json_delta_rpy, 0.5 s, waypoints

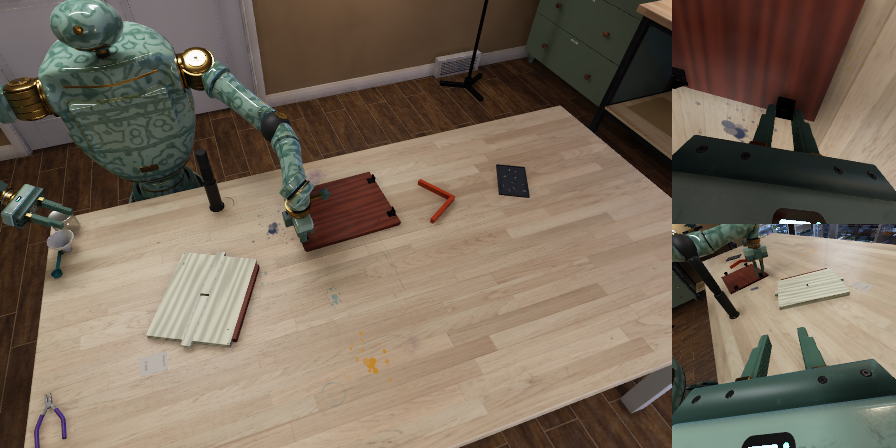R 455 -201 165, 39 84 -38, 91 -42 0, 38. L 612 406 34, -13 3 -99, 99 2 -13, 23. Base. Camera 1460 238 1030, -64 21 -74, 32 95 -1

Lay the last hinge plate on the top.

{"right": {"position": {"x": -0.1, "y": 0.0, "z": 0.1}, "rotation": {"roll": 0.0, "pitch": 0.0, "yaw": -0.1}}, "left": {"position": {"x": -0.5, "y": -0.7, "z": -4.3}, "rotation": {"roll": -0.4, "pitch": 0.1, "yaw": 0.0}, "grip": 0.00}}
